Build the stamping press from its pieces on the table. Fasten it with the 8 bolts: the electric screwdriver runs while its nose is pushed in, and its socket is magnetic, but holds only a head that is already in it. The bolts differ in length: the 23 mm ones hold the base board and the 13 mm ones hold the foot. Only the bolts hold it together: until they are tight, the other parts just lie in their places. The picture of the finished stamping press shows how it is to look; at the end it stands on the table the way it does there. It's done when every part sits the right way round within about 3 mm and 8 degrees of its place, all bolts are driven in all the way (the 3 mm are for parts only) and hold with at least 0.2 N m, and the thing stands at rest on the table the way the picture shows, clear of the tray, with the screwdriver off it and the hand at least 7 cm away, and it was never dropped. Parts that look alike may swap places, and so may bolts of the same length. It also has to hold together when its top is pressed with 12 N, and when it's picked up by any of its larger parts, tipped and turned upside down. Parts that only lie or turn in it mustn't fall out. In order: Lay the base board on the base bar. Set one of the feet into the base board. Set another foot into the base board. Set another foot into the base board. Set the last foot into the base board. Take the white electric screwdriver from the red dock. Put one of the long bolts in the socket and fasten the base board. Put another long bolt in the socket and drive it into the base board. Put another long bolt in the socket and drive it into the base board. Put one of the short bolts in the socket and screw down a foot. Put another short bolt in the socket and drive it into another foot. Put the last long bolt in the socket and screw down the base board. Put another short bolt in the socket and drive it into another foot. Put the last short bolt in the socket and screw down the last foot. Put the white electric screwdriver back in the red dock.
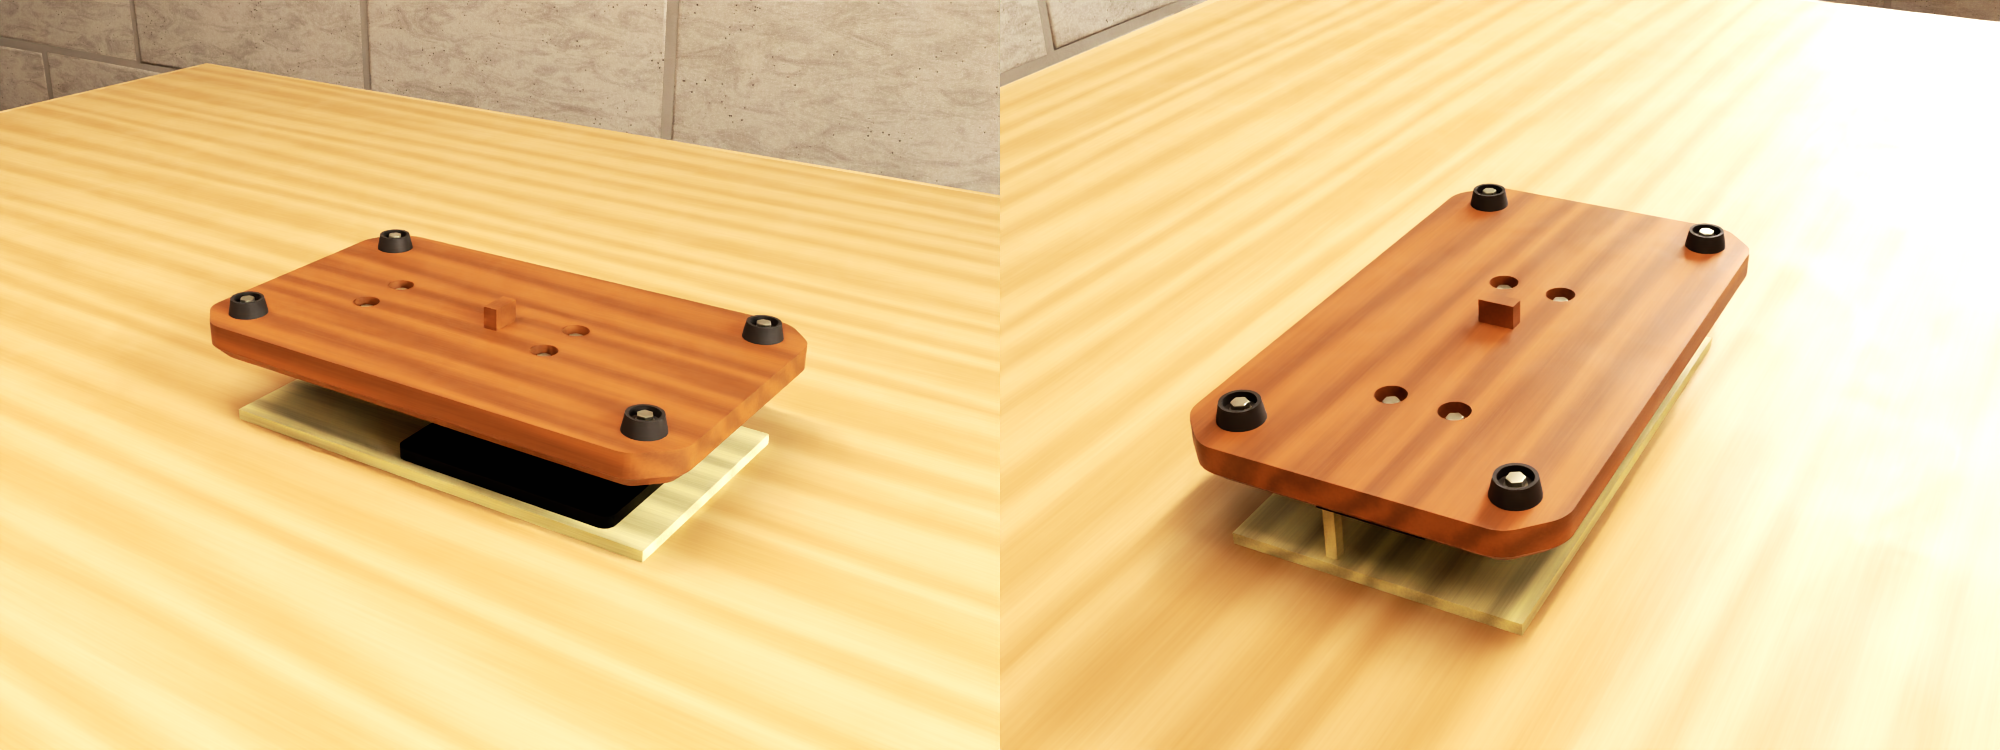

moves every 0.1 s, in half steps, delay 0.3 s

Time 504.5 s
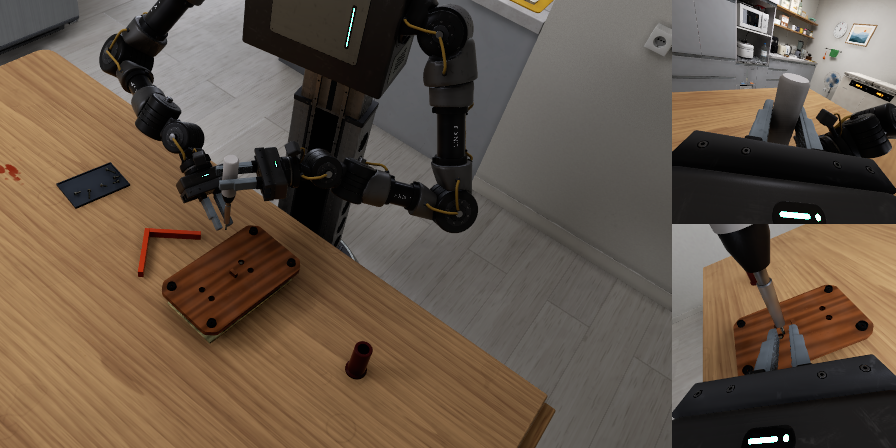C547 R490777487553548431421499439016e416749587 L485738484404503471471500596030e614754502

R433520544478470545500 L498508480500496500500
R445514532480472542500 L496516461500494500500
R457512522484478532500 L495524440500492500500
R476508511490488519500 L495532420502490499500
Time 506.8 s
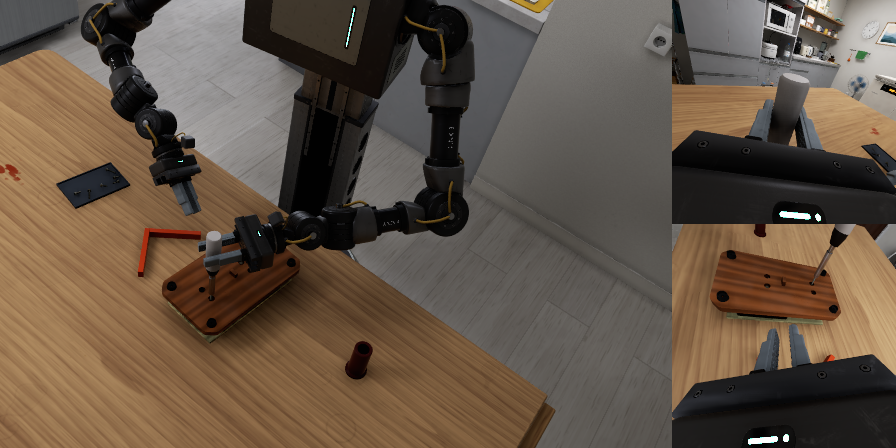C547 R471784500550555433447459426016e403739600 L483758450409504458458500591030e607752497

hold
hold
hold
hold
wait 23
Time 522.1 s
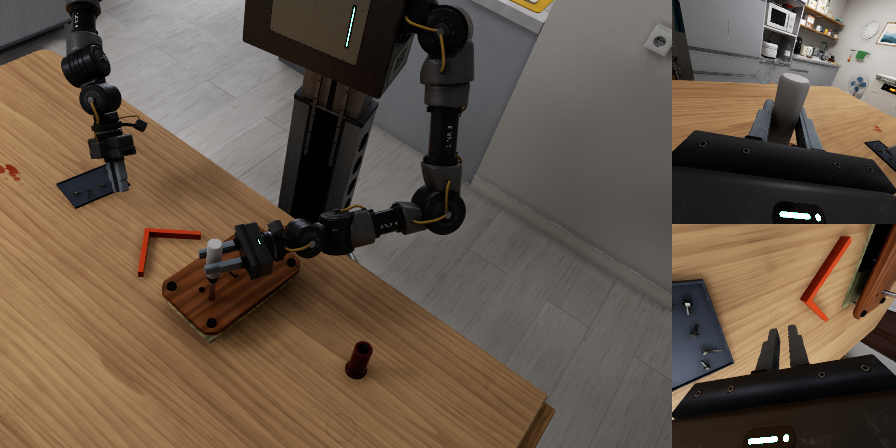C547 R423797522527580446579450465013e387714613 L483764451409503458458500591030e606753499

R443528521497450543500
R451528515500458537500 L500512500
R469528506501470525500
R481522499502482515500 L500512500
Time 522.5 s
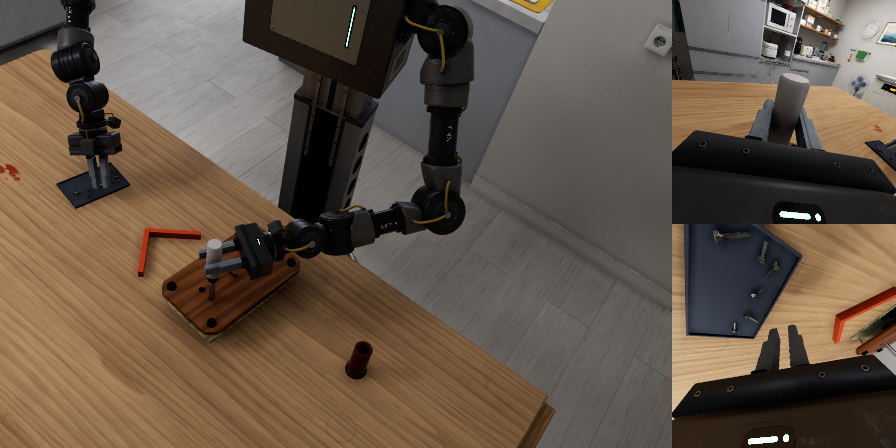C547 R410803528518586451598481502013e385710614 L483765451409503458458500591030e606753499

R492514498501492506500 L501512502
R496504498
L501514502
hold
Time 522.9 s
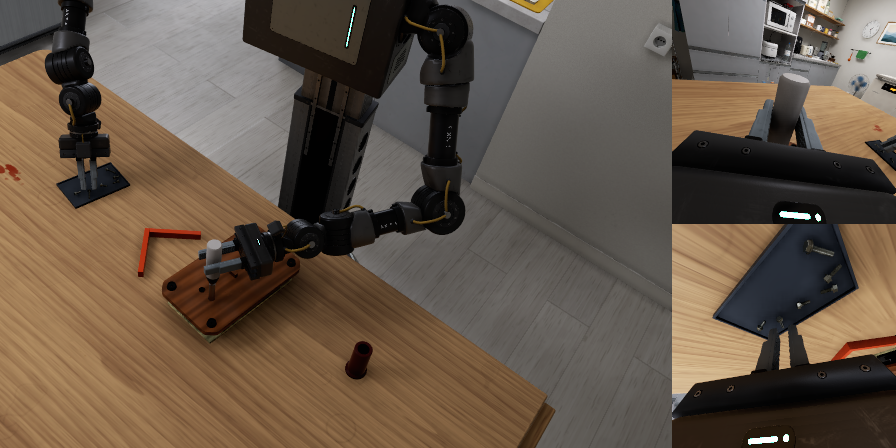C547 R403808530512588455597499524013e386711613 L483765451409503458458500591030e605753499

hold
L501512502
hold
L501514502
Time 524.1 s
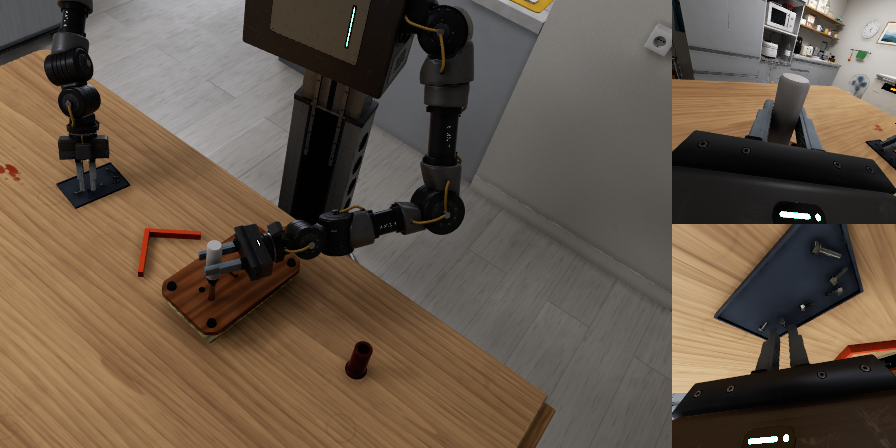C547 R402809530512589455597500525013e386711612 L483766451409503458458500591030e605754499

hold
hold
hold
hold
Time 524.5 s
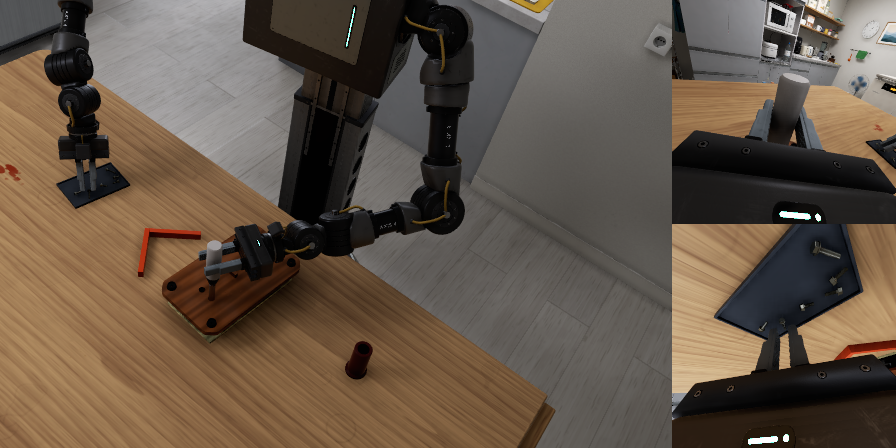C547 R402809530512589455597500525013e386711612 L483766451409503458458500591030e605754499

hold
hold
hold
hold
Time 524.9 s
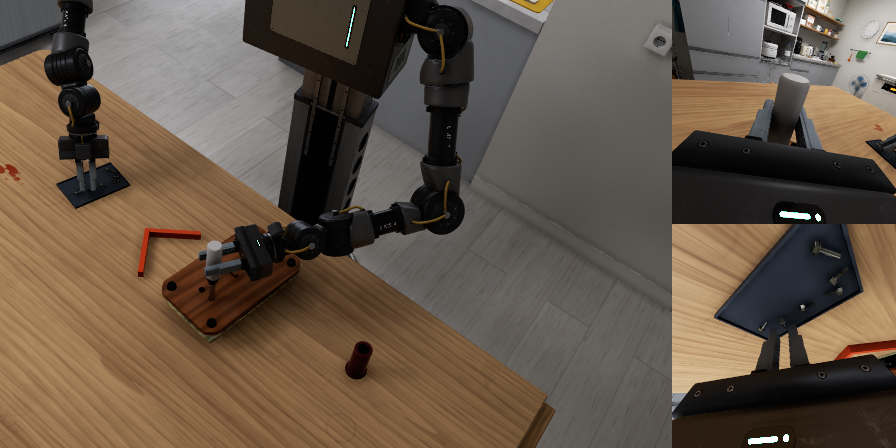C547 R402809530512589455597500525013e386711612 L483766451409503458458500591030e605754499

hold
L501512502
hold
hold
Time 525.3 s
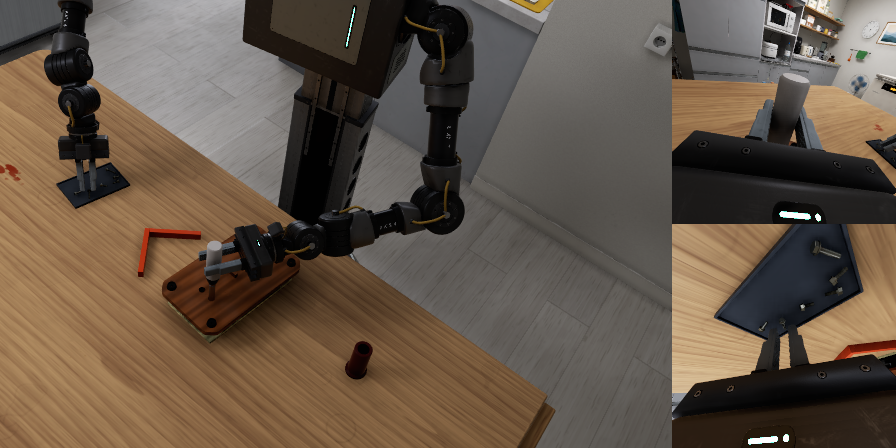C547 R402809530512589455597500525013e386711612 L483766451409503458458500591030e605754499

hold
hold
hold
hold
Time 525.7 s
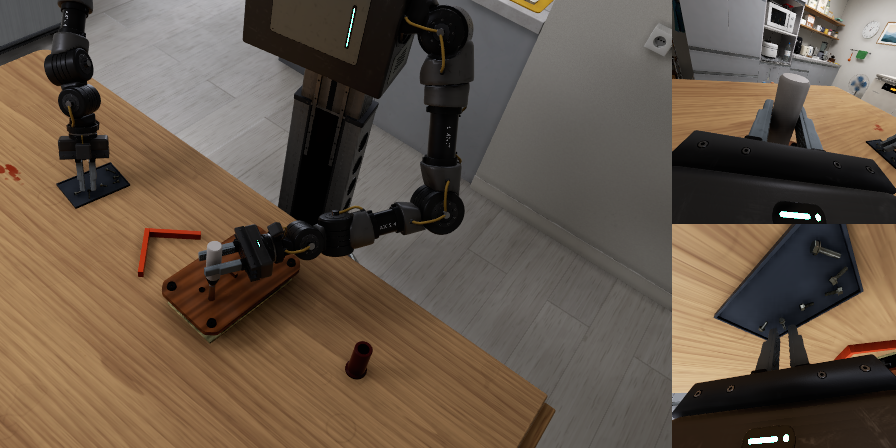C547 R402809530512589455597500525013e386711612 L483766451409503458458500591030e605754499

hold
hold
hold
hold
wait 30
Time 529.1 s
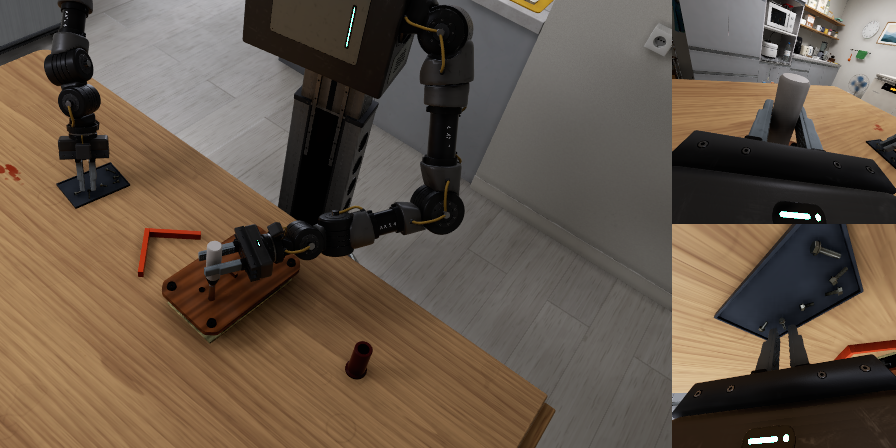C547 R402809530512589455597500525013e386711612 L483766451409503458458500591030e605754499

hold
hold
hold
hold
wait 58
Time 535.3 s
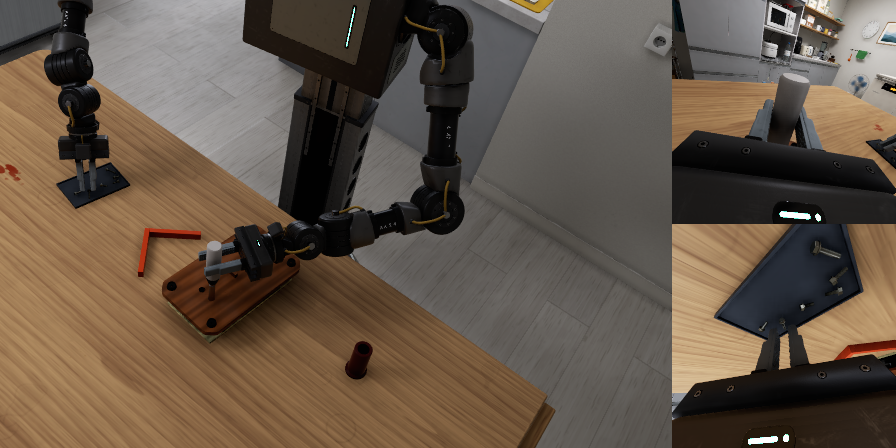C547 R402809530512589455597500525013e386711612 L483766451409503458458500591030e605754499

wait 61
R501504497
R503508494
R504512491
R501514490
R502514492
R501512495500500500486
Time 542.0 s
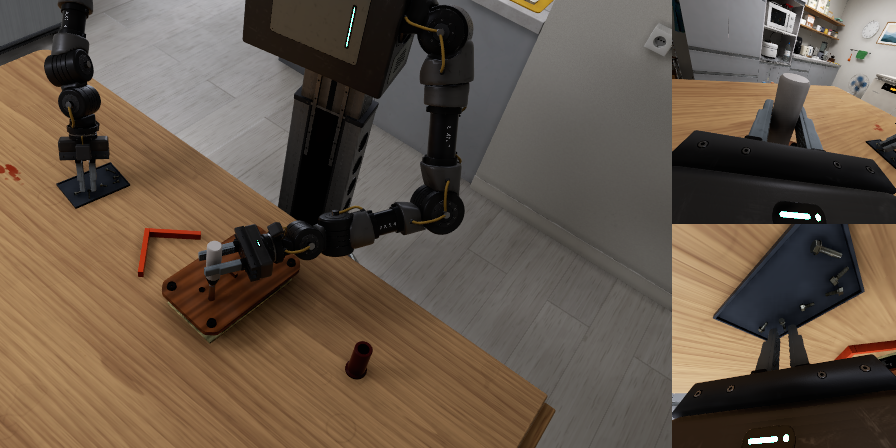C547 R403809530512589455597500525013e386712612 L483766451409503458458500591030e605754499

hold
hold
hold
R502498499 L501508502
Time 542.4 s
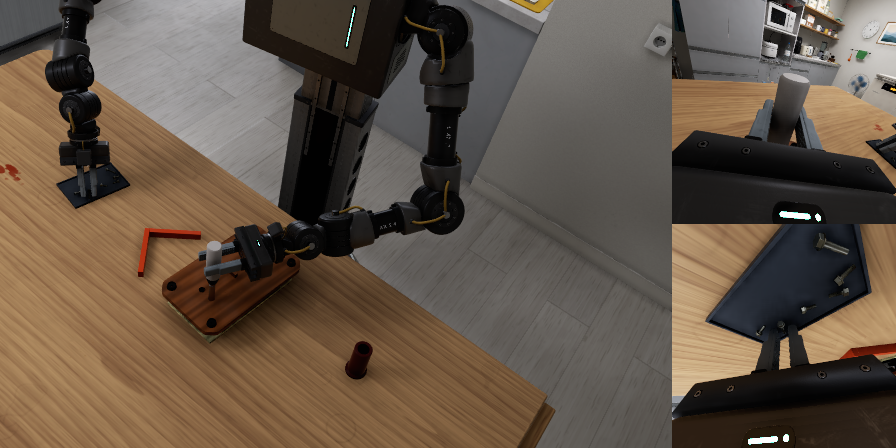C547 R403812528512589455597500525013e387714610 L483766451409503458458500591030e605754499

R499490498 L501498502
R502478496499502498500 L503482501
R512466493499508491500 L503458501
R530462487498520480500 L503432505
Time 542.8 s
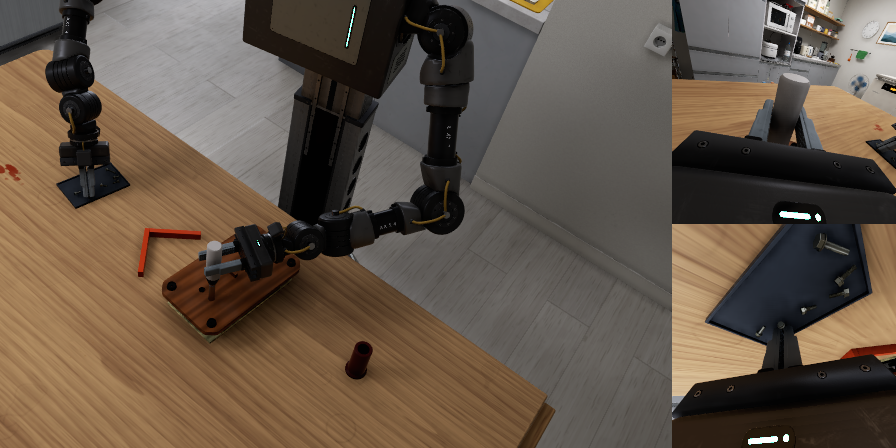C547 R403812528512589455597500525003e387714610 L483766451409503458458500591030e605754499

R551464480499532466500 L504424523500502500500
R566474471502542455500 L503430545498504501500
R572478461504548447500 L501440569498508501500e521496500
R572482456505552444500 L502448587501510502500
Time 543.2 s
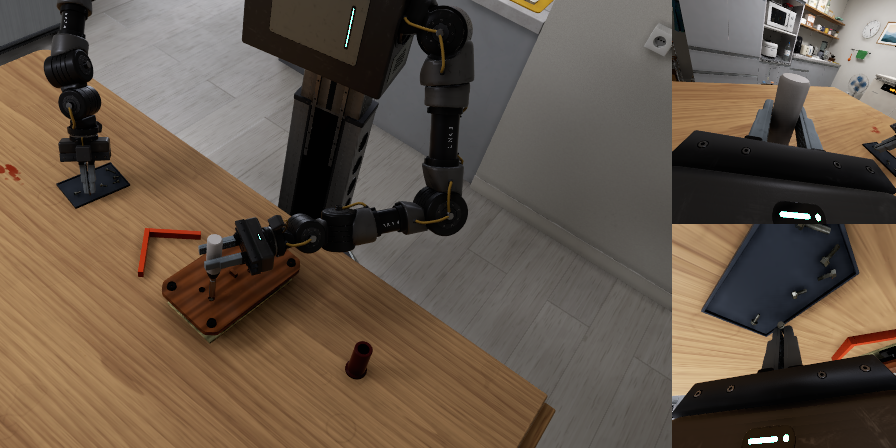C547 R405806527514588454598494519003e386712611 L483759451409504458458500591030e607752498

R570484457507552445500e511526482 L504456595501512502500
R569484460510550446500 L506462594500510500500
R569482463512548445500 L505470580498510501500
R569484463514548444500 L503476565498508501500
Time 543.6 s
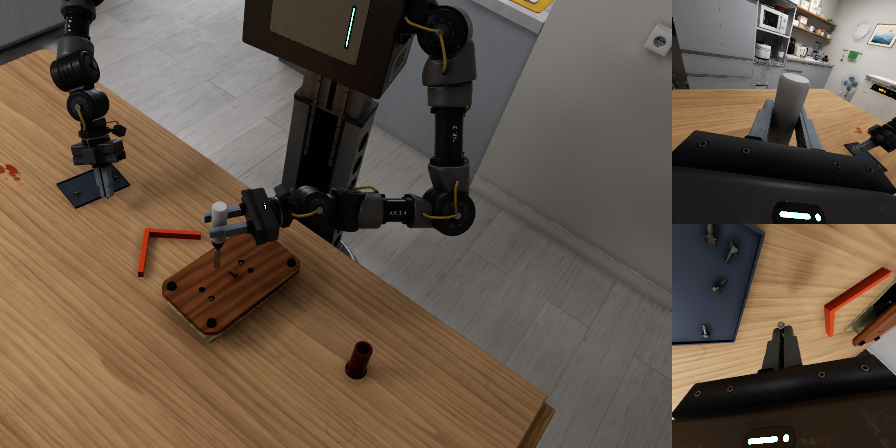C547 R419802520527581449592462488003e387716609 L484747463408504462462500592030e611751497

R568484461515548443500 L503482545501506502500
R569484460518546443500 L502484531500504500500
R569484460518546443500 L501488522500504500500
R569486463518544443500 L503492517
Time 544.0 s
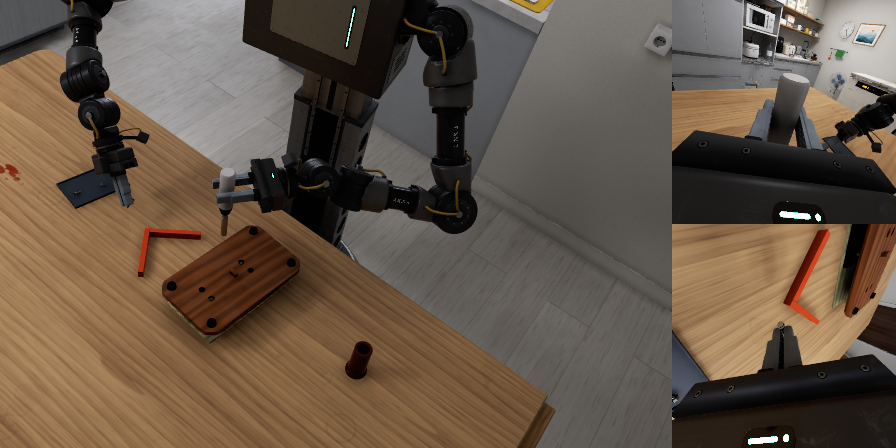C547 R432798512538573444562434457003e390722606 L485740479405504468468500595030e613753501

R569486463520544442500
R568484461521544441500
R568482461522544443500
R569480460522544443500
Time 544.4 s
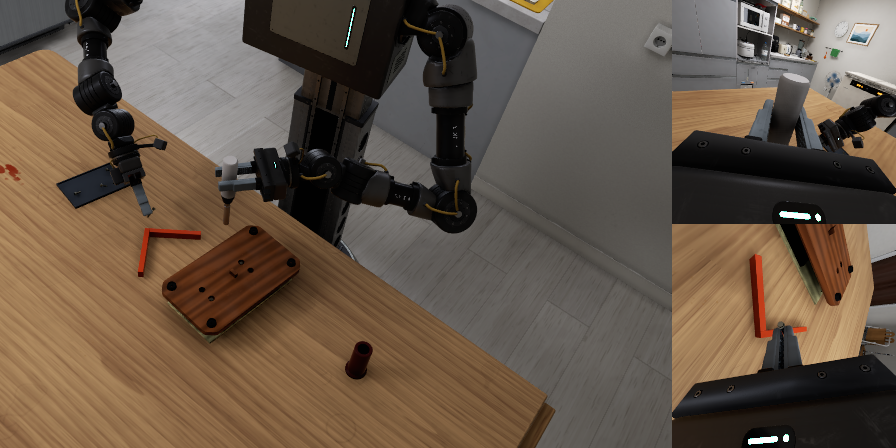C547 R446796504547564439516426435003e395730603 L485738484405504470470500595030e613754502

R572476461521542441500
R574474460521540441500
R575472459521540441500
R573470455520540442500
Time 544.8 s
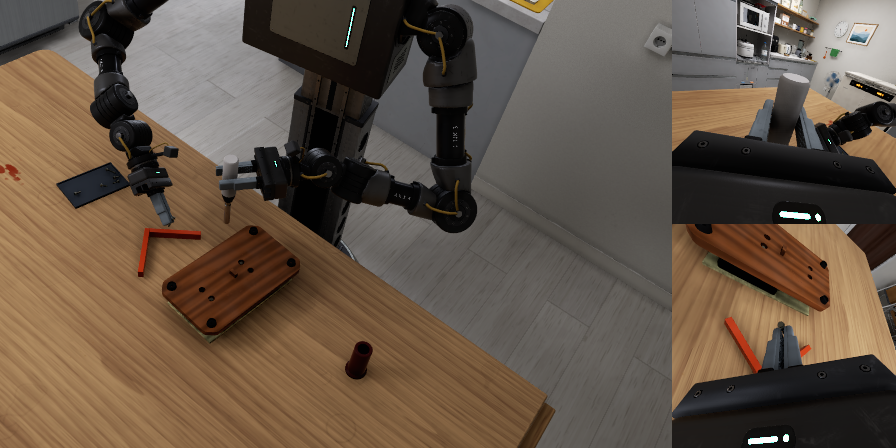C547 R459792496550554433467440427003e403739600 L485738485405504470470500596030e613754503

R569470460519536445500
R559468466514532453500
R544470477509524464500
R533476485507516475500
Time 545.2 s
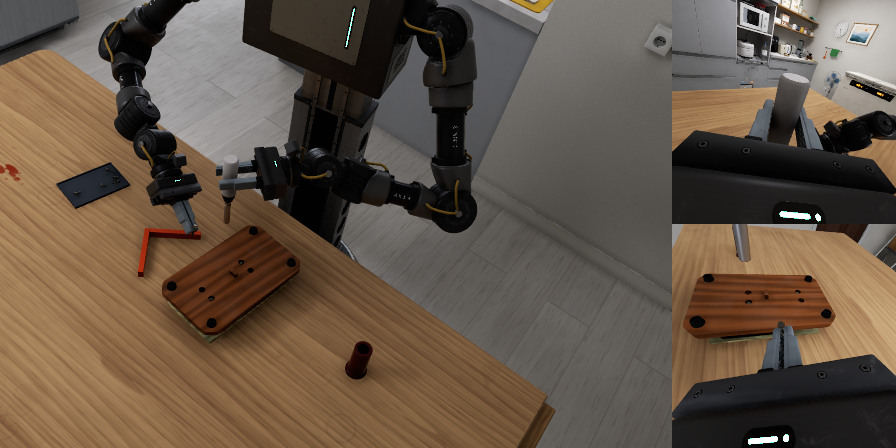C547 R474787488551544426429472435003e415750597 L485738485405504470470500595030e613754503

R519482493
R513486499501502495500
hold
R501498502500500500500
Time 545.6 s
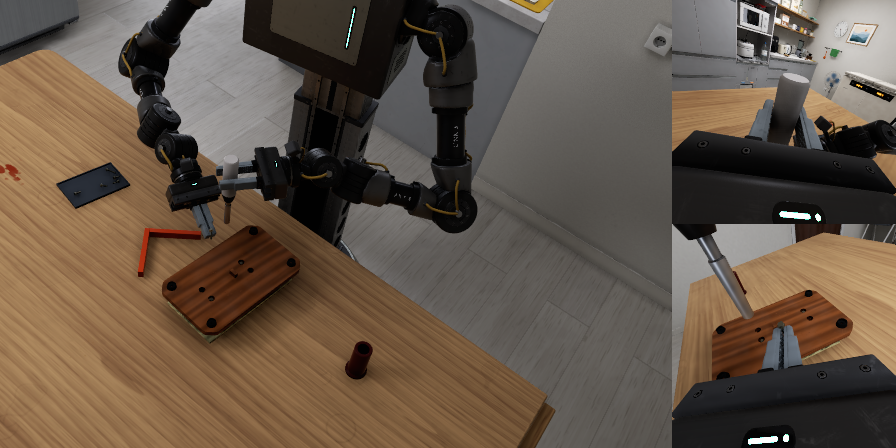C547 R484781482548537420415498448003e425756596 L485738485405504470470500596030e613754503

hold
hold
hold
hold
hold
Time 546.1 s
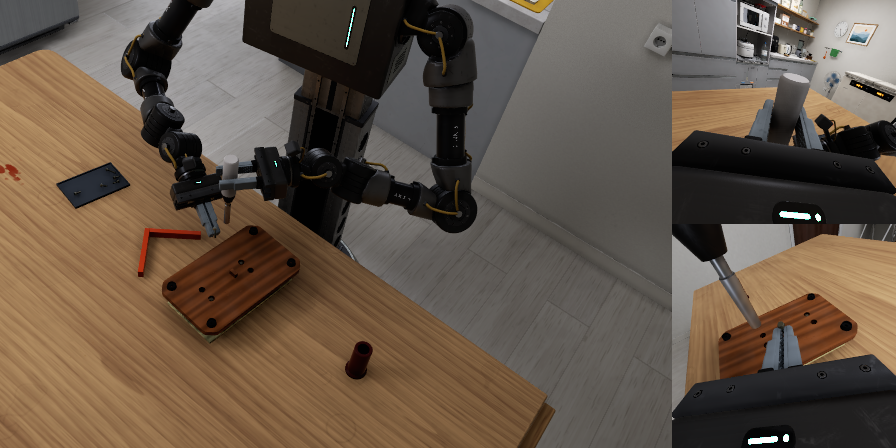C547 R485780482548536420414500449003e426757595 L485738485405504470470500596030e613754503

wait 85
R507498505504500502500
R517498513511500507500
R524496518518498511500
R524494518520498511500
R518494515520498511500
R511494512519498512500
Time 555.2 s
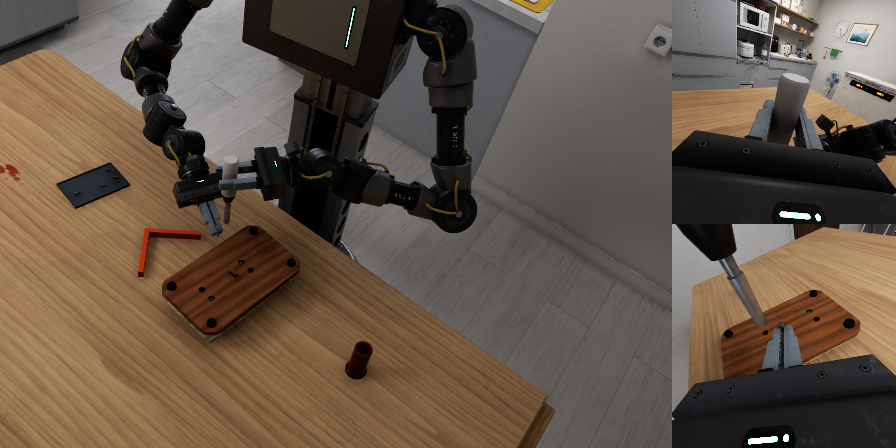C547 R487779484546541422414500449003e426757595 L485738485405504470470500596030e613754503

R504494507515498510500
hold
R502498503
R502496503
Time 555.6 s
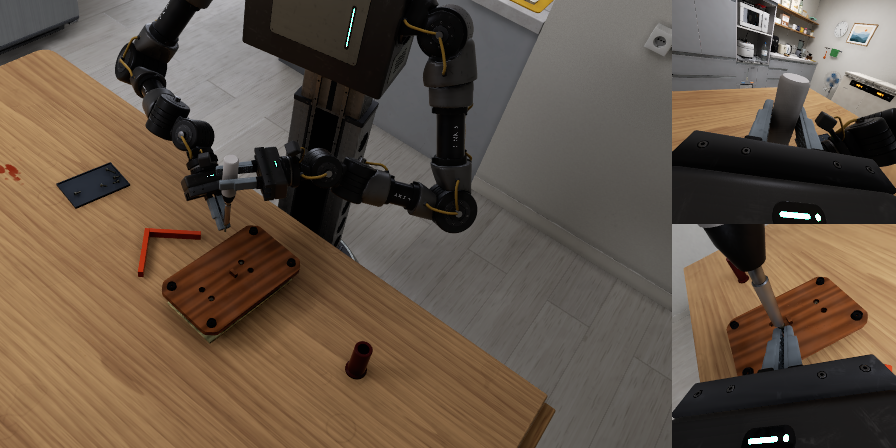C547 R490778486544555428415499448003e424755589 L485738485405504470470500595030e613754503

R501494502
R499496498
R499498498500496500500
R502498499500490500500
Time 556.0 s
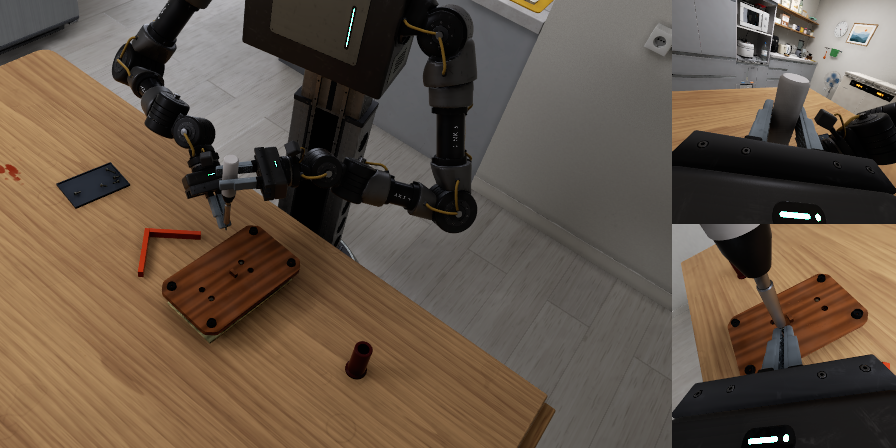C547 R491778487543557430415500447003e423754586 L485738485405504470470500596030e613754503

R501498502500486500500
R501498502499484498500
R499502503500484500500
R497500502500484500500
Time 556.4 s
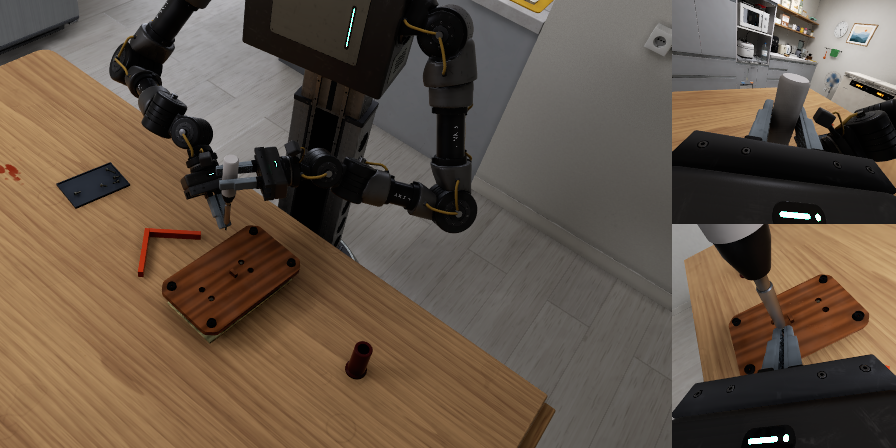C547 R491777487546557432417500444003e422753585 L485738484405504470470500595030e613754503

R497500499500492500500e487486489
R497500499500504500500
R500500500501510502500
R501500502501510502500
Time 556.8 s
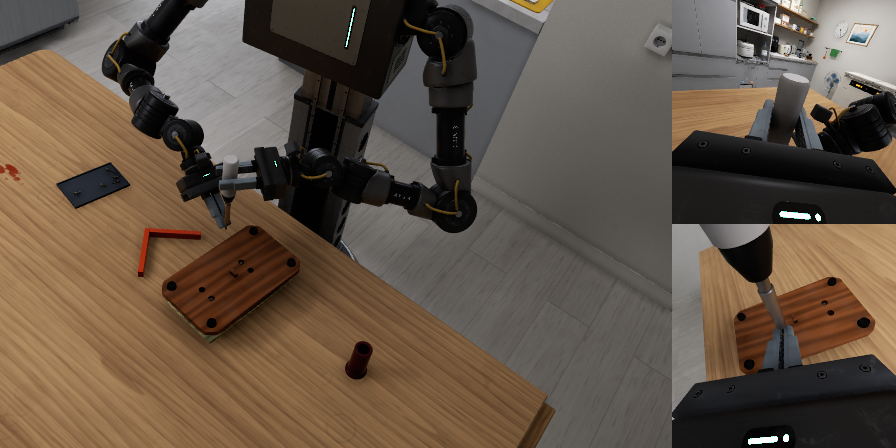C547 R490777487553556437424500435003e419750582 L485738485405503470470499596030e613754503

R500500500500512500500
R500500500500514500500
R500500500500512500500
hold
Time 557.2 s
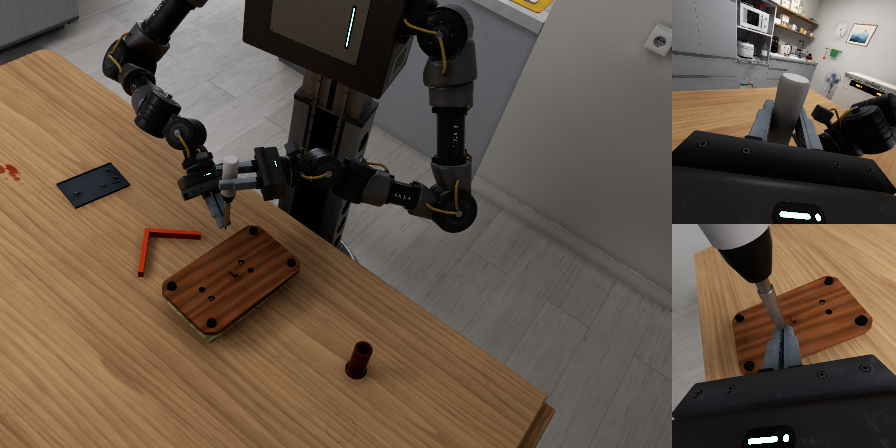C547 R490777487550557434420500439003e419750583 L485738485405503470470500596030e613754503

hold
hold
hold
hold
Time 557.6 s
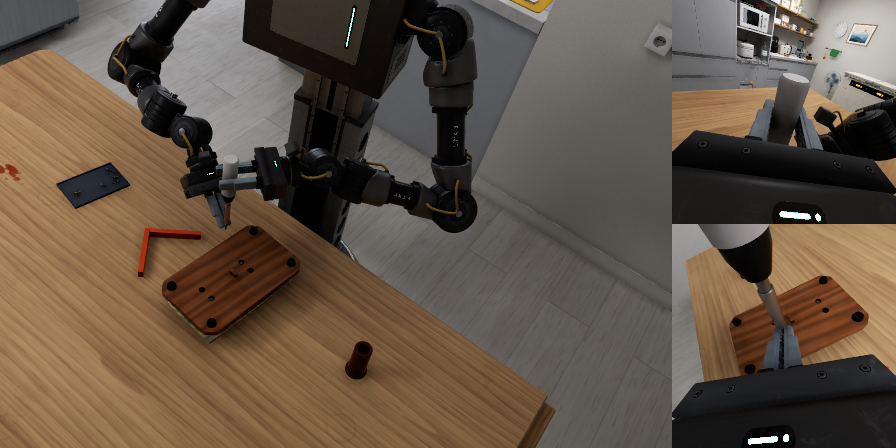C547 R490777487545557431417500445003e421752585 L485738484405503470470500596030e613754503

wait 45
R500500500500500500514
R500500500500500500513
hold
hold
R500500500
R493504508
R487508521
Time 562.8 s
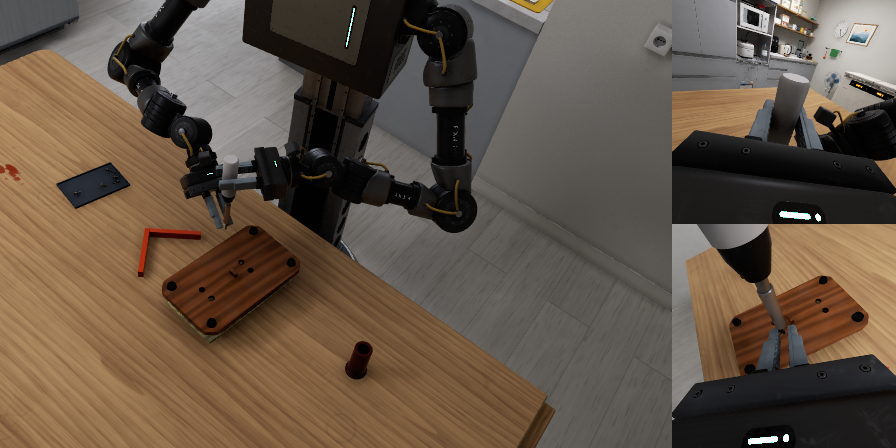C547 R490777487545557431417500445016e421752585 L485738485405504470470500595030e613754503

R469514539502500492500
R450514550508502482500
R438514552514502469500 L505504497500498500500
R437508546517502462500 L511512491500494500500
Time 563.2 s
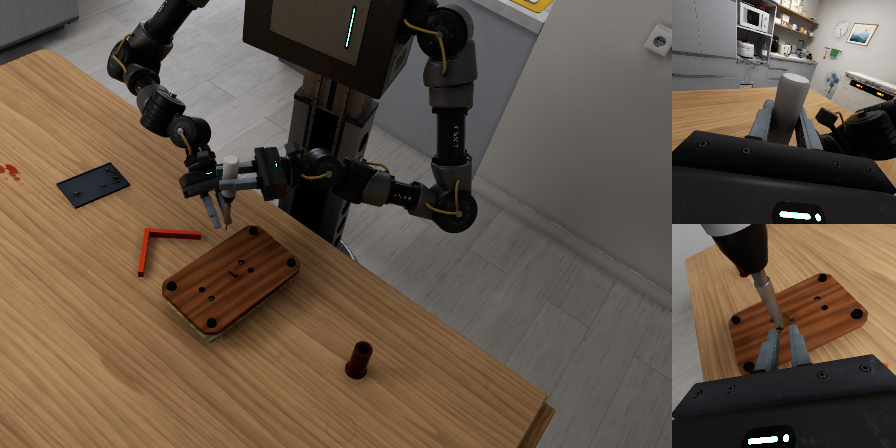C547 R489778488545557431417500445016e420752587 L485738484405504470470500596030e613754503

R444506535517502462500 L527522482500490500500
R452502525515500470500 L542530473500486500500
R470502515510500481500 L553540464500484500500e545496522
L560546456500484500500
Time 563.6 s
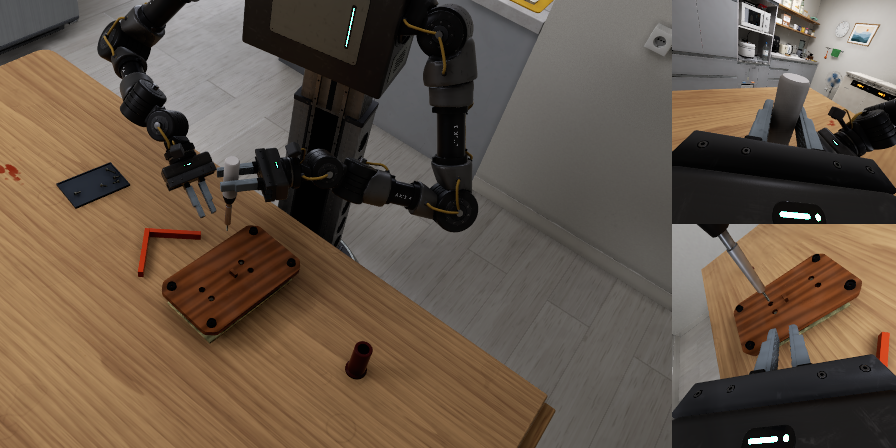C547 R478780498554553435418519447016e412747598 L486739484405504469469500595030e614754504

L555548459500488500500
L544548468500492500500
L526542481
L511534491500498500500
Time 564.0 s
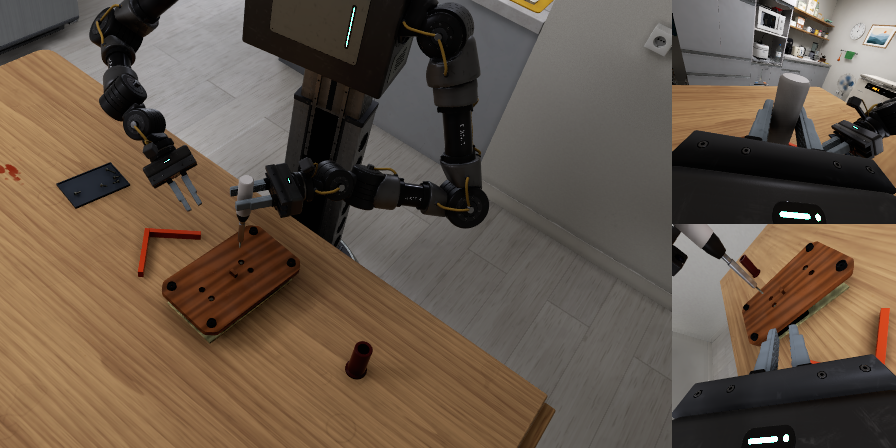C547 R472781501562549439421535449016e407743603 L495746477409504460460500592030e622754508

L503526498
L499520503
L499512503
hold
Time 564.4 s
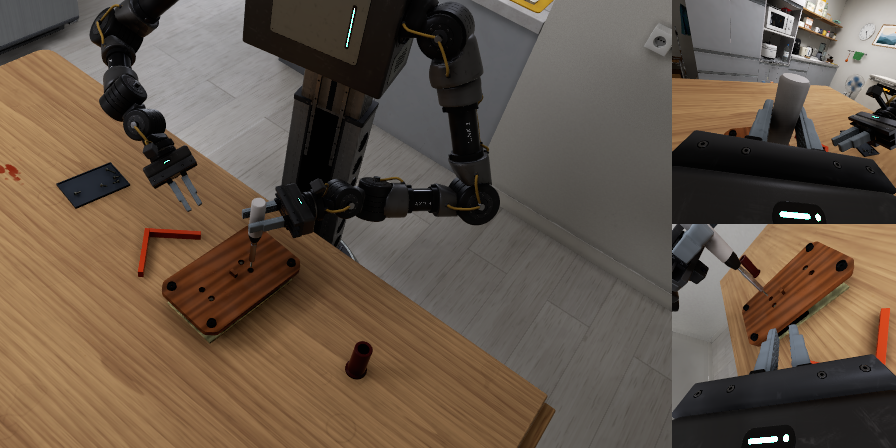C547 R472781501562549439421535449016e407743602 L502755472410504457456500590030e627753511

L500500500
hold
hold
hold
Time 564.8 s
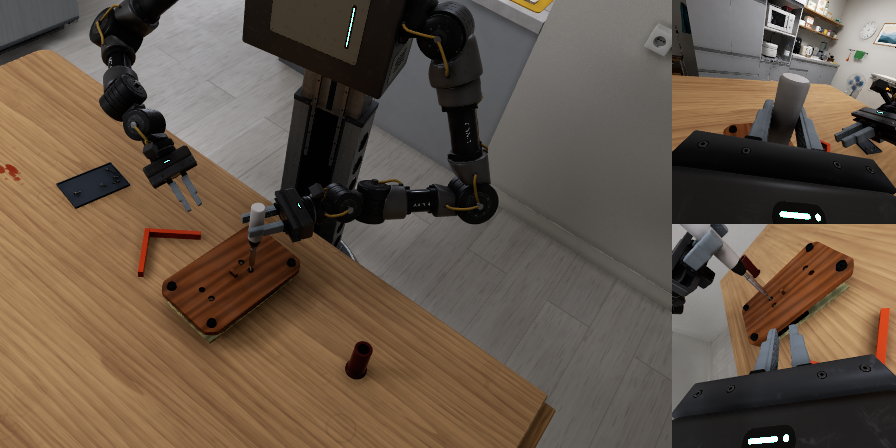C547 R472781501562549438421535449016e407743602 L502758473410504456456500590030e627754512

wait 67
L500500500
L498504501
L498506501
hold
L503504501
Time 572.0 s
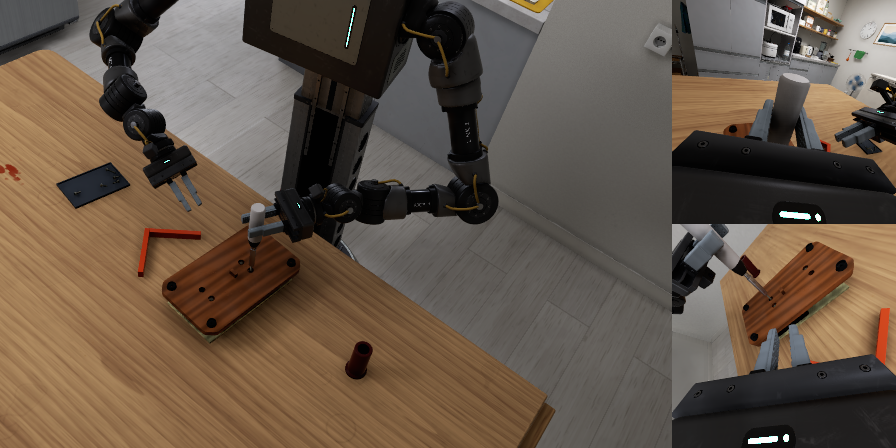C547 R472781501562549438421535449016e407743602 L502758473410504456456500590030e627754512

L503504501
hold
hold
hold
